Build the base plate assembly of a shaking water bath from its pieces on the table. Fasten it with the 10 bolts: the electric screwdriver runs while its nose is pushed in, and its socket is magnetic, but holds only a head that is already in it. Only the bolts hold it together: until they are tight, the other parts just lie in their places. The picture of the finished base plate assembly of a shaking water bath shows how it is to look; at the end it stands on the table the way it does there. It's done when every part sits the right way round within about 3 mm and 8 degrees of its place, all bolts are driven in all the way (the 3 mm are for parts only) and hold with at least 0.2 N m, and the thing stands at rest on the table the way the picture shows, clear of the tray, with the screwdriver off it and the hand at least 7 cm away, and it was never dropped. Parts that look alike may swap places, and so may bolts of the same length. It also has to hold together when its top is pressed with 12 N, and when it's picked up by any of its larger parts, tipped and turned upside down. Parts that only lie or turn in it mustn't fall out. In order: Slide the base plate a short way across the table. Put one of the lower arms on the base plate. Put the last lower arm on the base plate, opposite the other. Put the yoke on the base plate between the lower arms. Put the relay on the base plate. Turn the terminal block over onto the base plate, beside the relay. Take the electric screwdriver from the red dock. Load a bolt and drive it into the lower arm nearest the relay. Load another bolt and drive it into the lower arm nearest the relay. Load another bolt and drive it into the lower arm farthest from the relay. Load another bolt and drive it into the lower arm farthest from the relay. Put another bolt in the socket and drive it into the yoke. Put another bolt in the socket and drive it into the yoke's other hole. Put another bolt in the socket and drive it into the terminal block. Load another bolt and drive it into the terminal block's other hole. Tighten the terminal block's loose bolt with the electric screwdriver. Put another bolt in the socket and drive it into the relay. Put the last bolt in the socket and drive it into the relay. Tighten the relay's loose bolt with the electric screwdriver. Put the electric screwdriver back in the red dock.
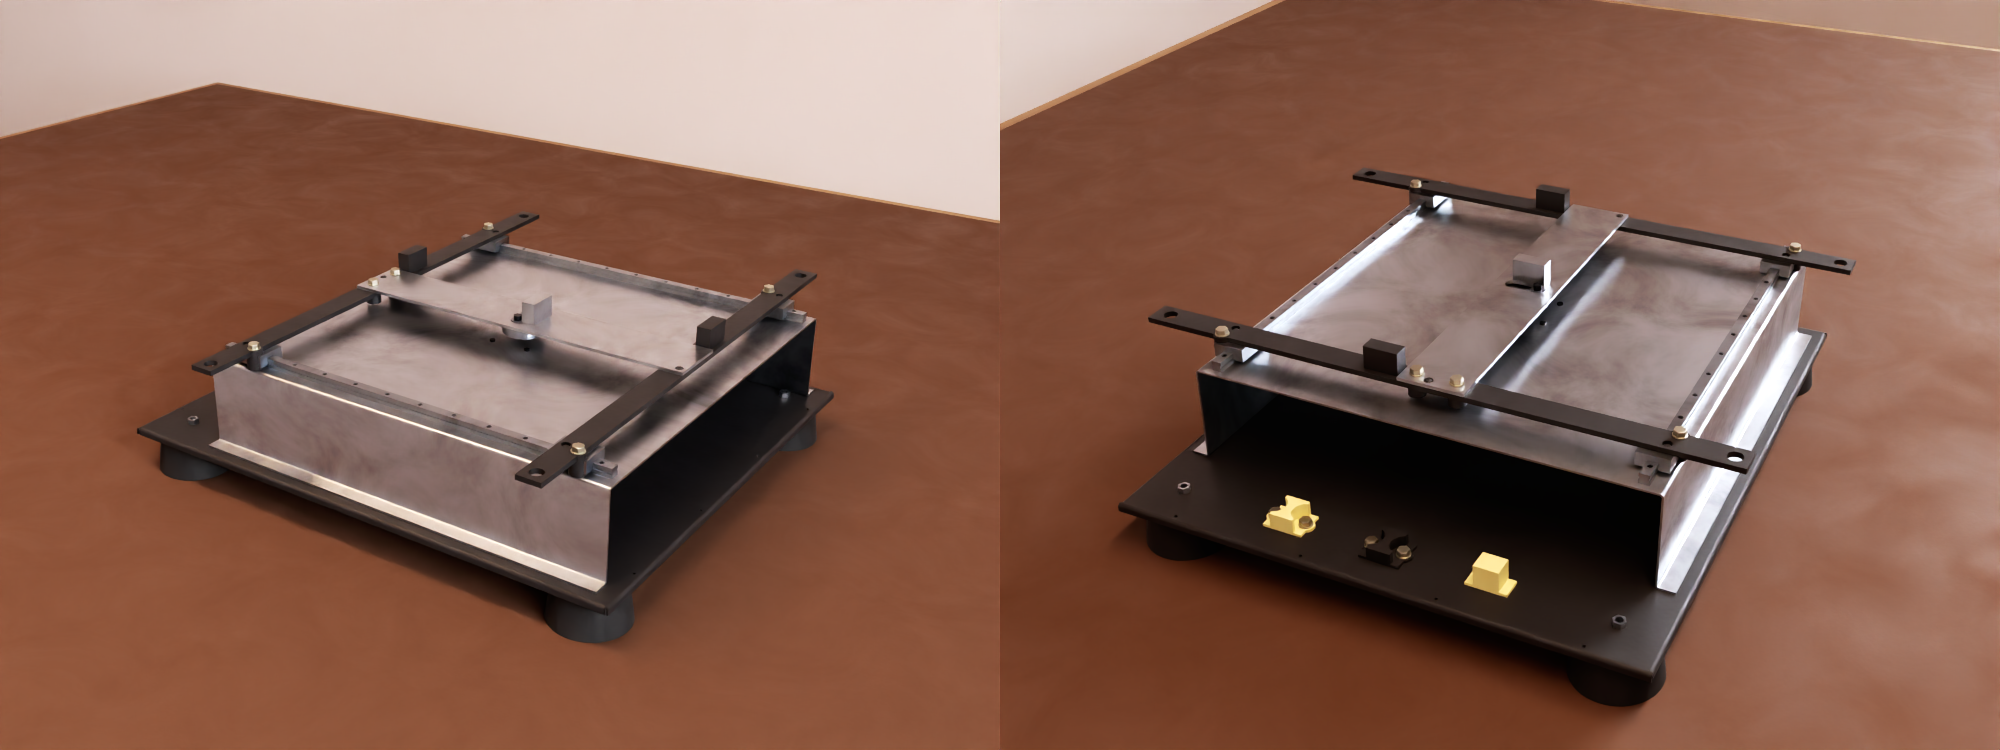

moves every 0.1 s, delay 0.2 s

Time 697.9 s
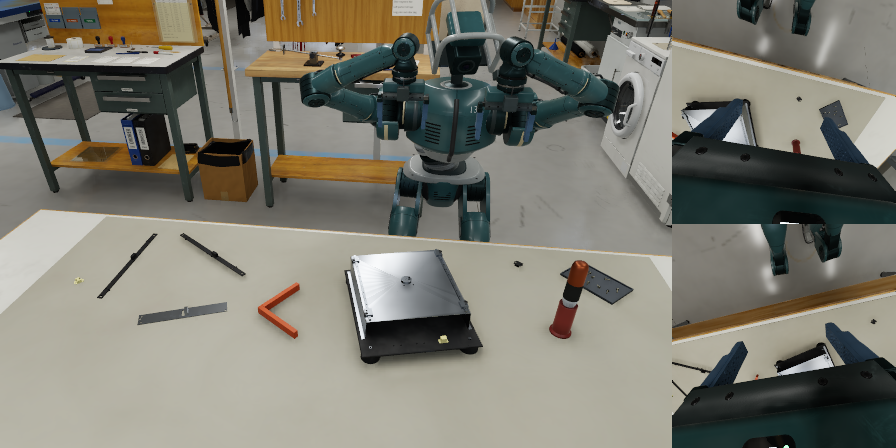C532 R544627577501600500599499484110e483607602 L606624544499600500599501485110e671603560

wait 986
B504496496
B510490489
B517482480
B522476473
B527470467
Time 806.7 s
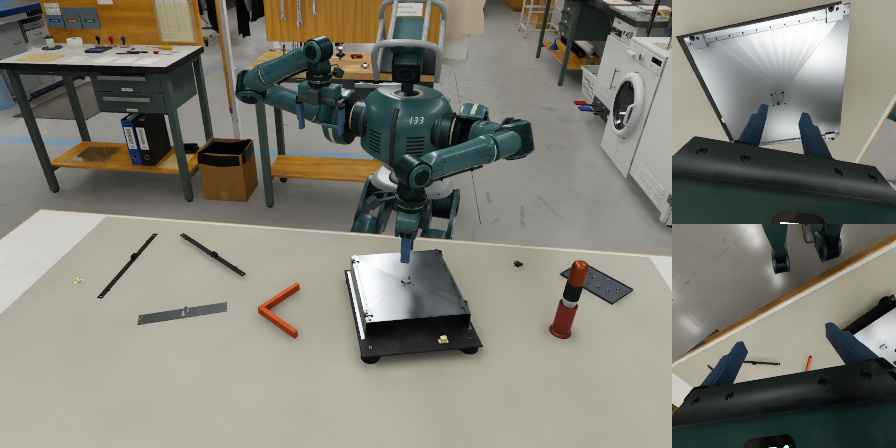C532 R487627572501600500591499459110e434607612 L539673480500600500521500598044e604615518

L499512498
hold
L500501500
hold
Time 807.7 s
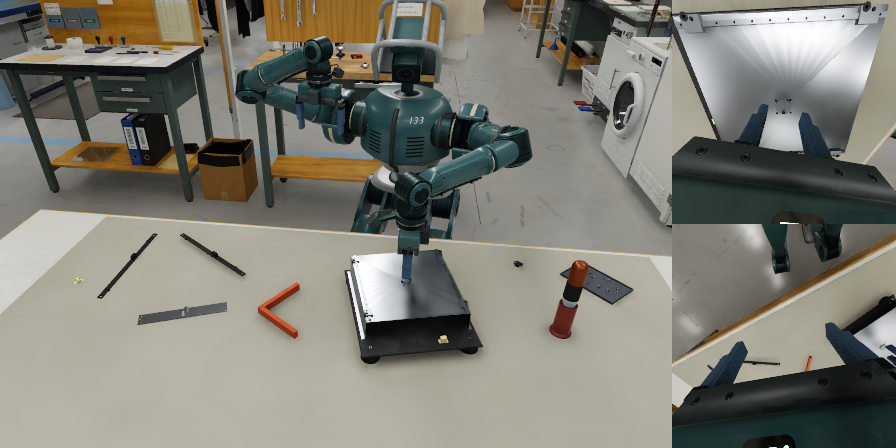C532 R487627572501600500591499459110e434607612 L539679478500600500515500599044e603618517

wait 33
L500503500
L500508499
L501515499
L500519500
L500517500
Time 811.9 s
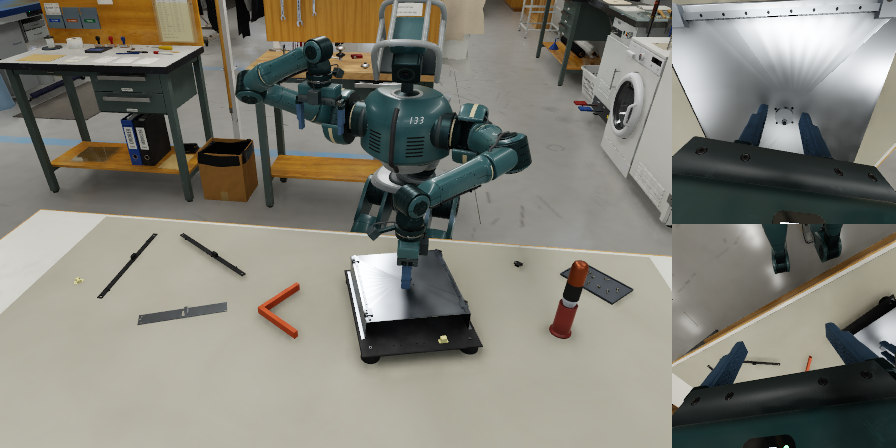C532 R487627572501600500591499459110e434607612 L539687478500600500515500599044e603621516

L500500500500499500460
L500500500500499500460
L500500500500500500460
hold
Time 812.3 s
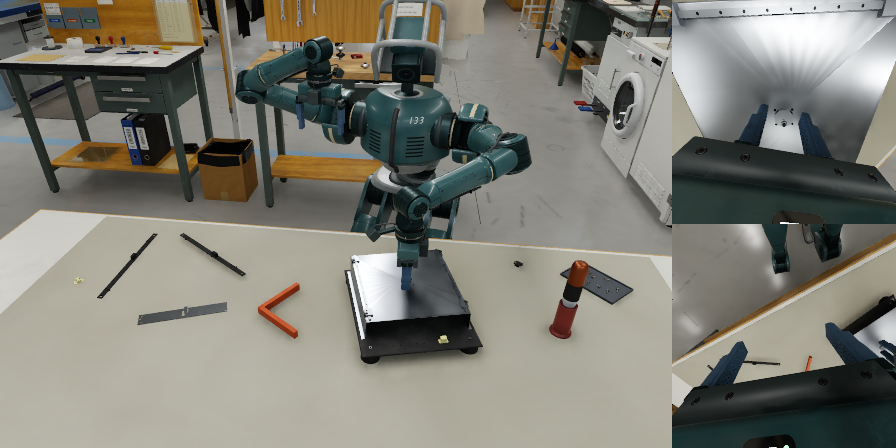C532 R487627572501600500591499459110e434607612 L539688478500600499515501599036e603622516

hold
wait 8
L501500501
L502499503
L502499507e506494502
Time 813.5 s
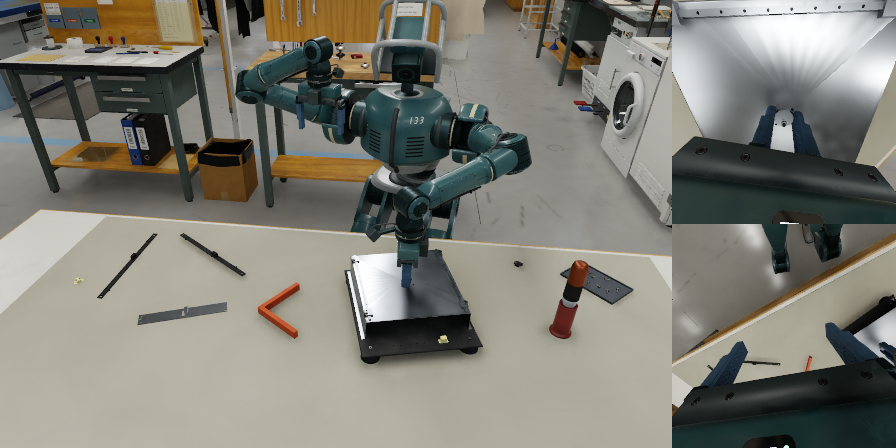C532 R487627572501600500591499459110e434607612 L539688478500600500515500599024e603622516

L504498514
L505498523
L507497531
L506497535
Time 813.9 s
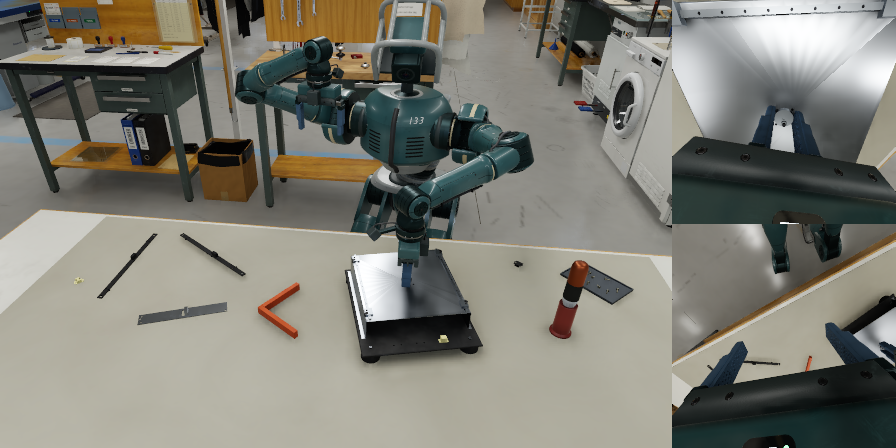C532 R487627571501600500591499459110e434607612 L540688480499600498515502599025e606620517

L505497536
L504497533
L505498529
L503498520
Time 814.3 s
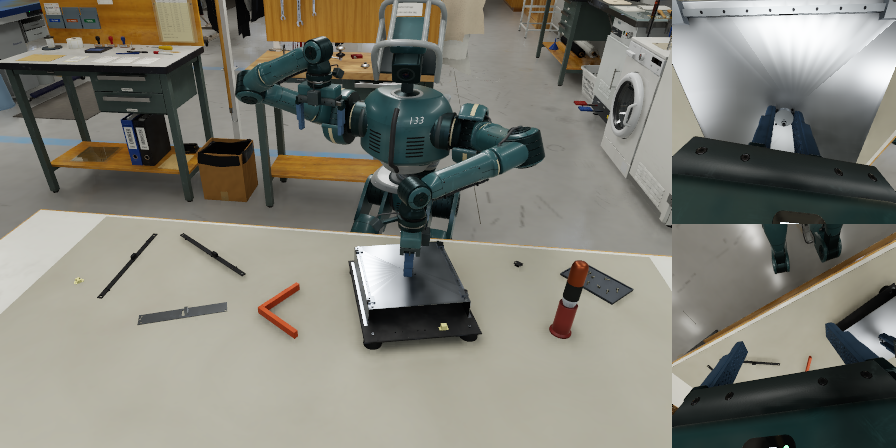C532 R487627572501600500591499459110e434607612 L542688491499600498515502599024e612617518

L502498515
hold
L500498508
hold
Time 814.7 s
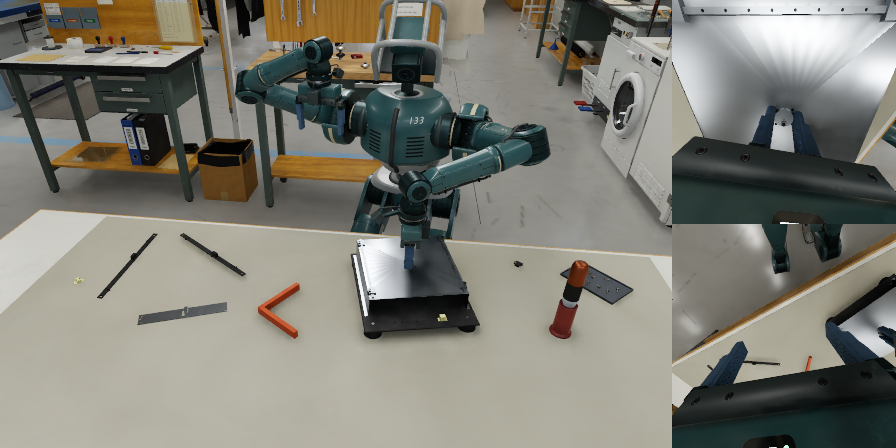C532 R487627572501600500591499459110e434606612 L543688497500600498515502599025e614617518

hold
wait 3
L499498504501501501519
hold
hold
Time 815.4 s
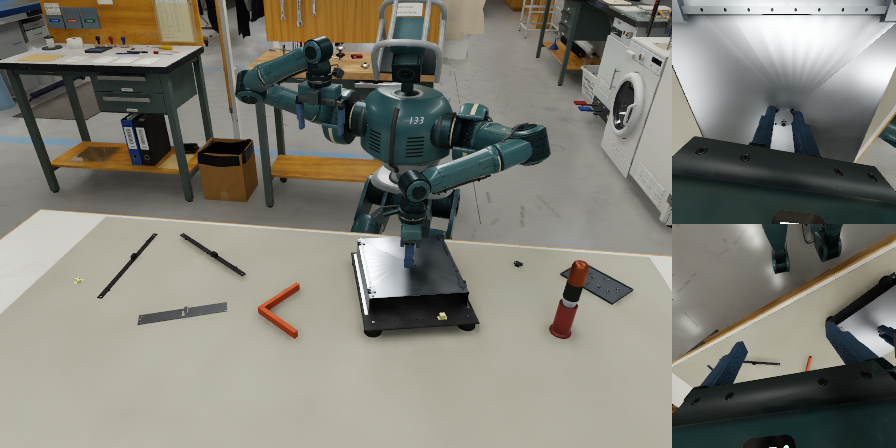C532 R487627572501600500591499459110e434606612 L543688497500600499515501599024e614617518

hold
L501500500
L501496500
L500492499
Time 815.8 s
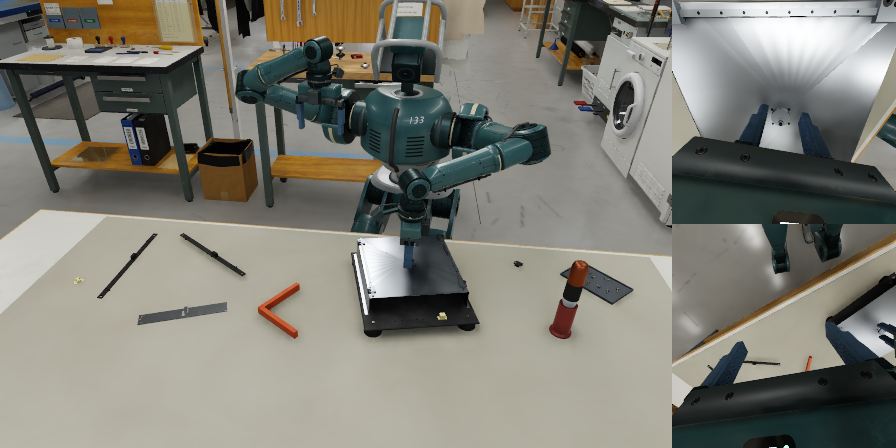C532 R487627572501600500591499459110e434606612 L543687498499600499515501599043e614617518

L499484499
L499478499e498488504
L499479499
L499487500
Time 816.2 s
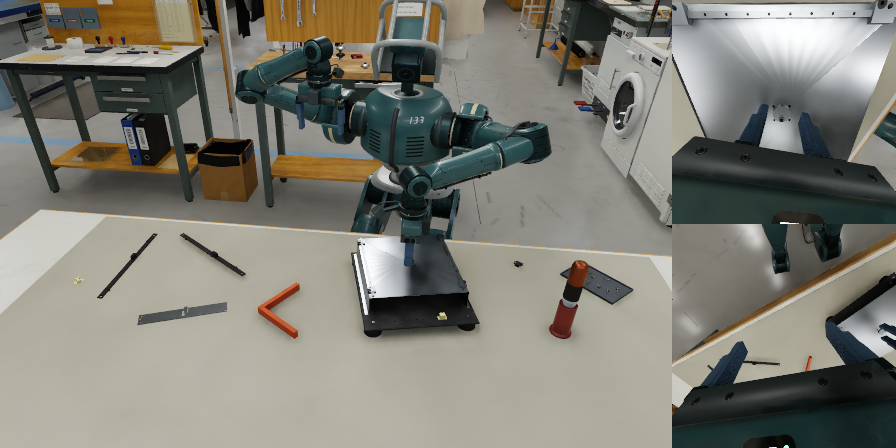C532 R487627572501600500591499459110e434607612 L543683498499600500515500599043e614614519

L500494500
hold
hold
hold
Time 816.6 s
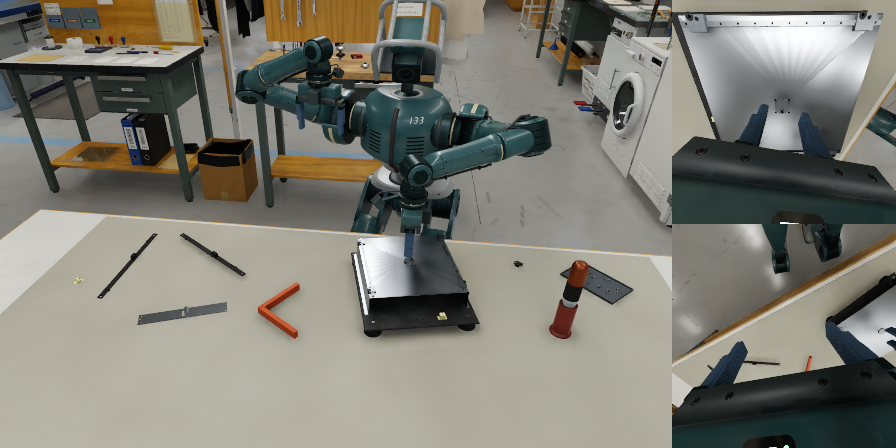C532 R487627572501600500591499459110e434607612 L543678498499600500515500599043e614612520

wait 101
R499499499500500500496
R496497498e500497503
R490498495500501500491
R481501491e496501509
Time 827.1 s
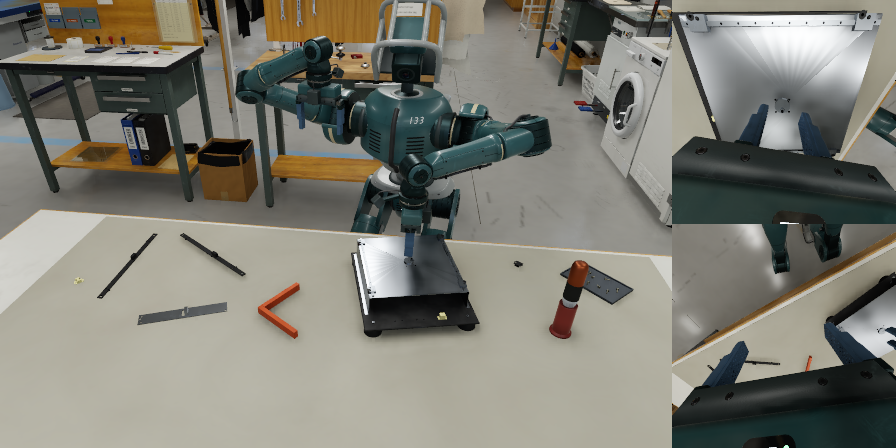C532 R487626572501600500591499459106e435607612 L543678498499600500515500599043e614612520

R471509485500502500489e494503514
R462518480500503500500e492502520
R459525479500504500486e493501521
R459529479500504500500e493503516
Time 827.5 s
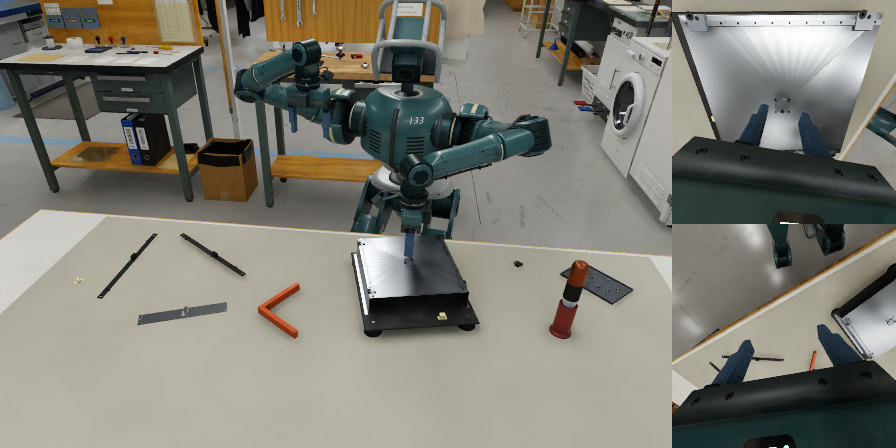C532 R476630566501600500590499456087e432607617 L543678498499600500515500599043e614612520

R462531479499504500485
R464533479499505501500
R463533480500506501483
R462533481500506500500
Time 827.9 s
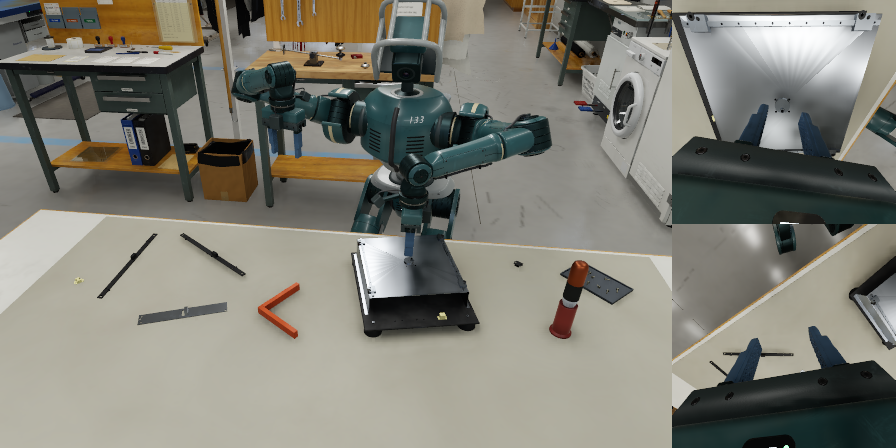C532 R461640558502600500588498452063e430609621 L543677498499600500515501599043e614612520

R460532482500505500483
R459532482499505500500e497512498
R460531481499506501491
R461532480499506501500
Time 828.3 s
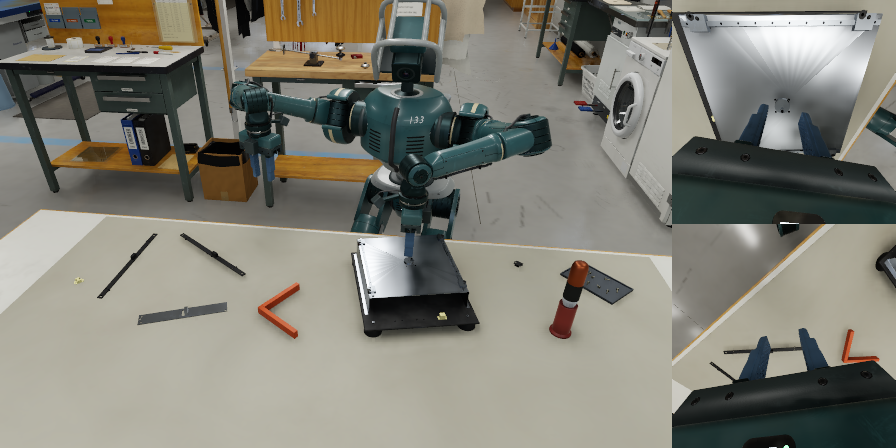C532 R445654551502600500583499445038e427616621 L543678498499600500515501599043e614612520

R462533480500505500500
R461534479500505500500
R462535479499505501500
R465537480499504501500
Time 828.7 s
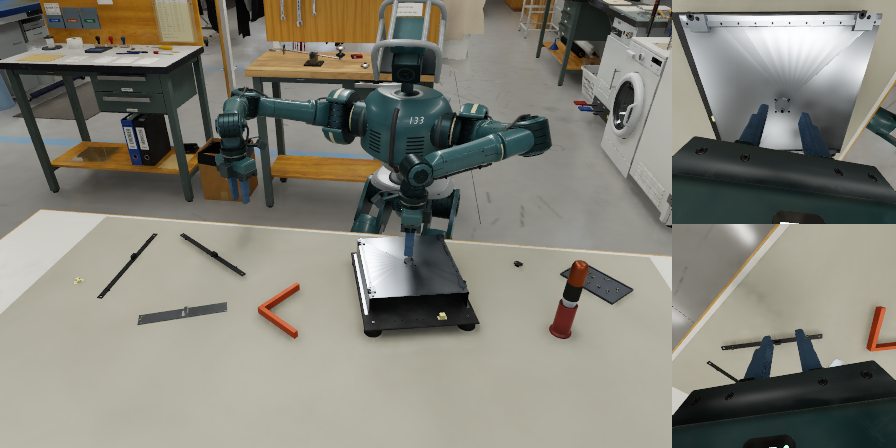C532 R427669542502600500578499438032e427623616 L543677498499600500515501599043e614612520

R470539483500504500500
R475541485500503500500
R481539488499502501500
R488532493499502501500
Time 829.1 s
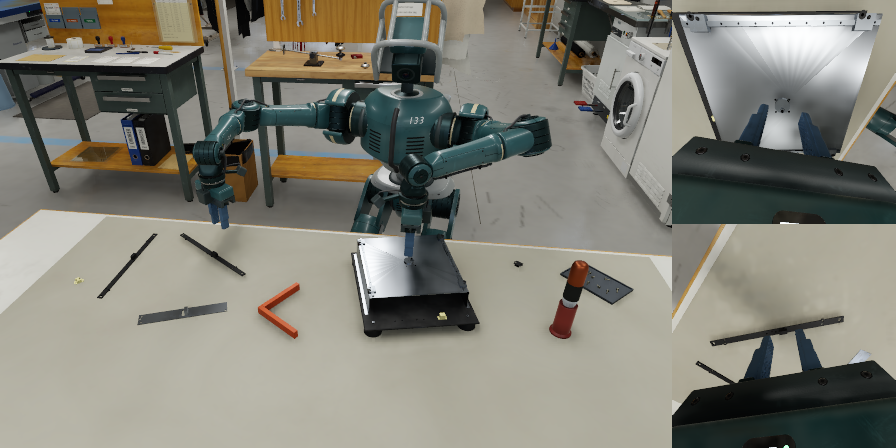C532 R415683536502600500575499434032e428628610 L543678498499600500515501599043e614612520

R495523496
R498514498
R500506498
hold
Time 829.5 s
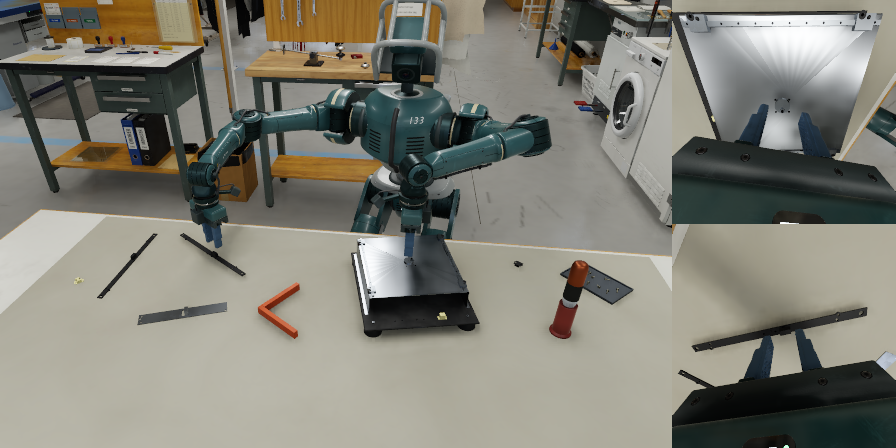C532 R410696533501600500573499432032e430635605 L543678498499600500515500599043e614612520

hold
R500500500
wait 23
R500503499
R501507499
R501513498
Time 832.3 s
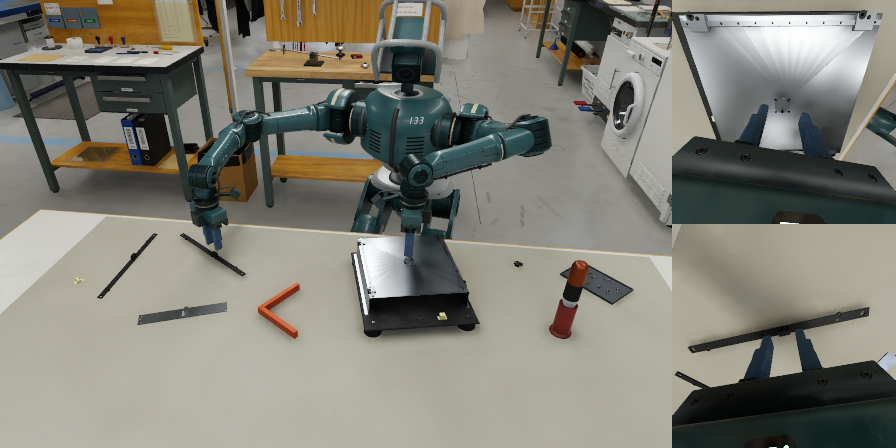C532 R410696533501600499573499432032e430635604 L543678498499600500515500599043e614612520

R500516498500499499500
R498515499
R498510500
R498505500
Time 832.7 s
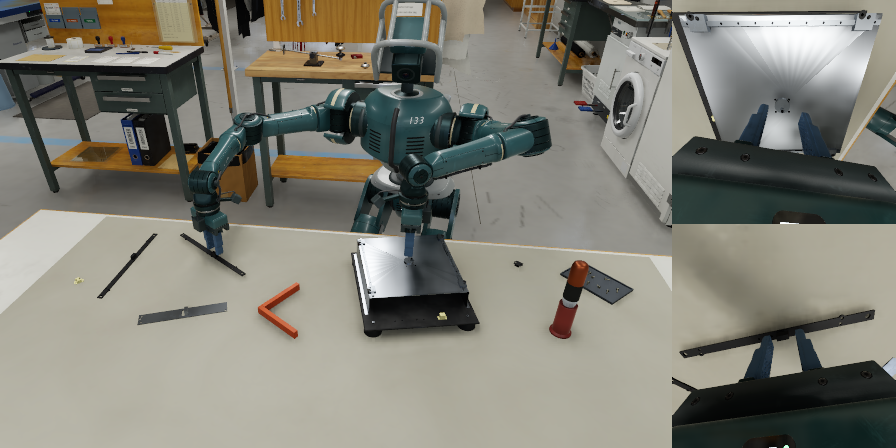C532 R410702532502600500574499433032e430638603 L543678498499600500515500599043e614612520

hold
hold
R501500500500500500468
hold
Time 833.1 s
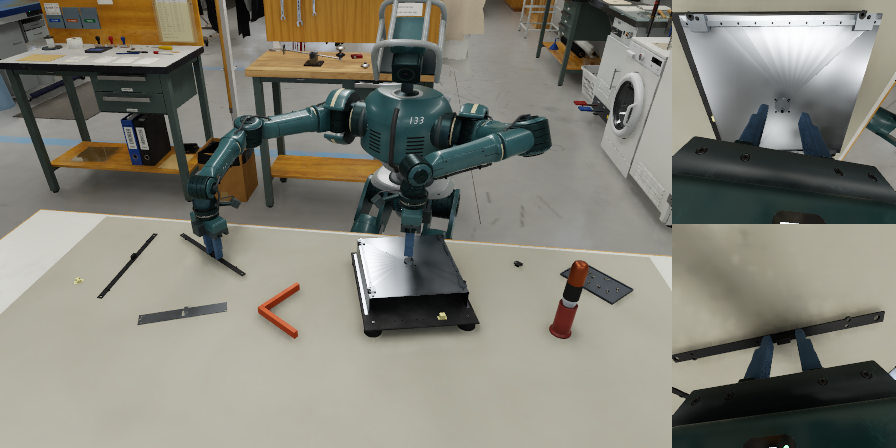C532 R410704532502600499574498433032e430639603 L543678498499600500515500599043e614612520

hold
hold
R500500499
hold
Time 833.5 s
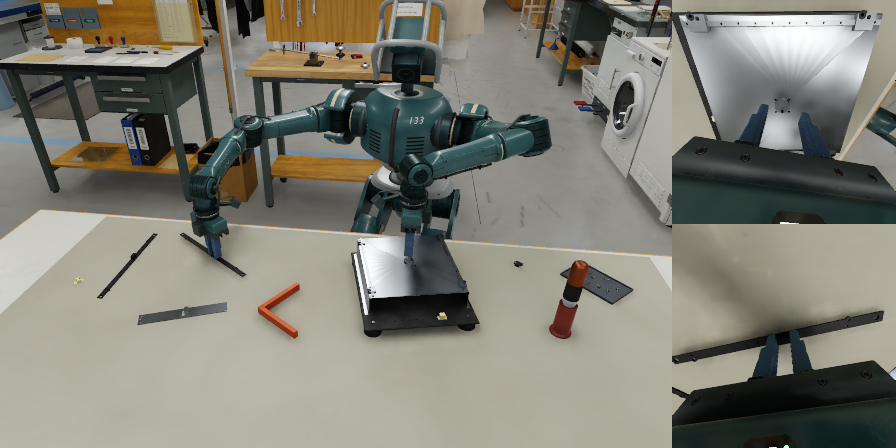C532 R410704532502600500574499433017e430639603 L543678498499600500515500599043e614612520

hold
R500500500
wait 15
R500496500e500494500
R499491500 Le499500500
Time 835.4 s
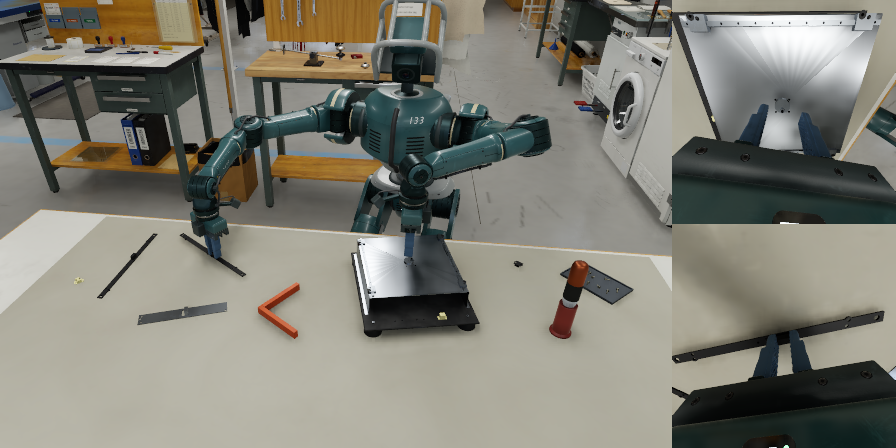C532 R410704532502600499574498433017e430639603 L543678498499600500515500599043e614612520

R499481501e499489502
R500472502 Le500504501
R500459500e500480503 L500496500
R501459501 L500495500
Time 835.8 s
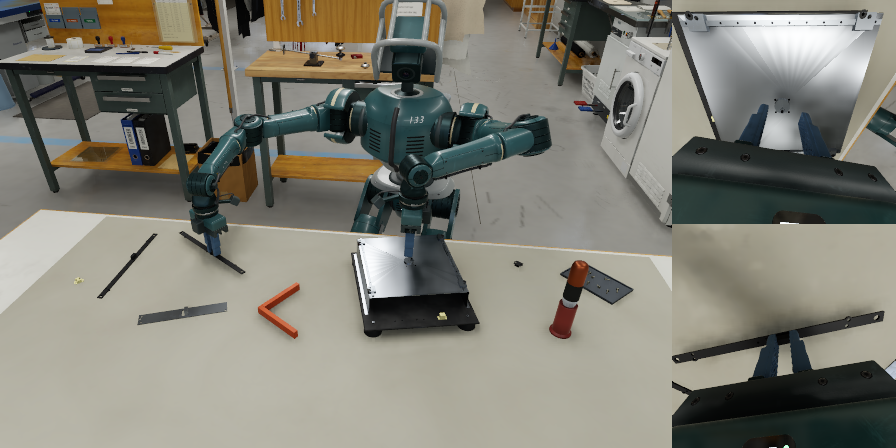C532 R409699532502600500574498433017e430635604 L543677498499600500515500599043e614611520

R501455499 L499487499
R501460500 L500485500
R500466499 L500482499
R500474500 L500482499
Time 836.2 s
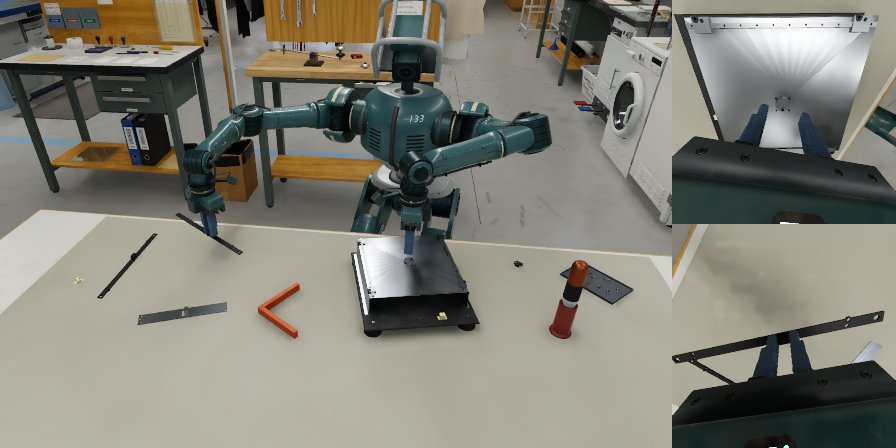C532 R410681532502600499574498433017e431628604 L543674498499600500516500599043e614610520

R500484501 L500487500
R500491501 L500492501
L500496501
R500498500
